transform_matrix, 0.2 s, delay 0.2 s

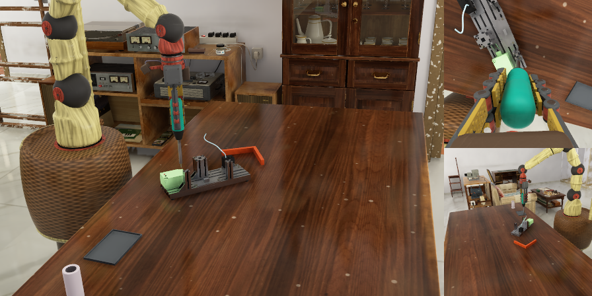R 486 -147 259, 0 0 -100, 34 -94 0, 36. Base. Camera 1085 -1554 809, -29 87 -39, 95 29 -4
matrix: 0.939 0.345 0.002 0.486 0.345 -0.939 -0.001 -0.147 0.002 0.001 -1.000 0.259; gripper: 0.036
base: 0.000 0.000 0.000

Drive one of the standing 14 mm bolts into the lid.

matrix: 0.982 -0.188 -0.006 0.465 -0.188 -0.982 0.002 -0.150 -0.006 -0.001 -1.000 0.254; gripper: 0.026
